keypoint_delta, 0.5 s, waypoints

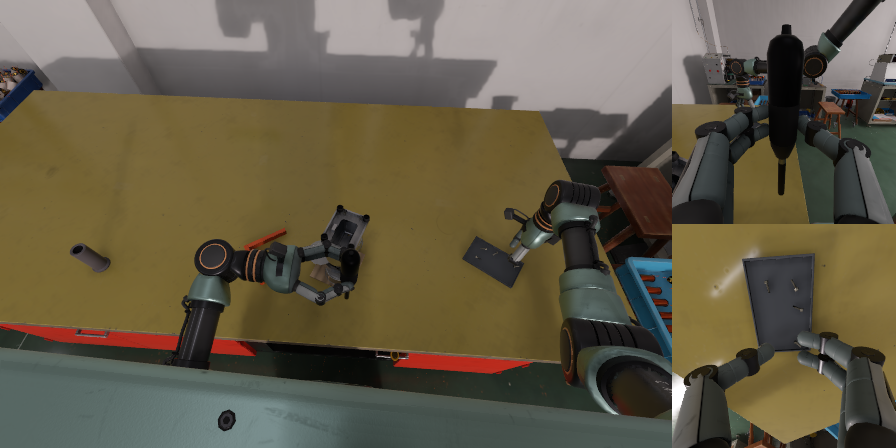R 477 718 367, 1 100 -1, 63 0 78, 24, tips 0 -19 136, 12 22 139, -12 22 139. L 18 508 216, 100 2 -9, -10 3 -100, 26, tips 0 21 146, 12 -22 146, -12 -22 146. Base. Camera 799, 0 84 54, 100 0 0

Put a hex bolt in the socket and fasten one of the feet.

R462541488486499528508499475t500500499i500500497m500500497 L500500500501499515498499485t500477491i500519493m500519492 B500500500
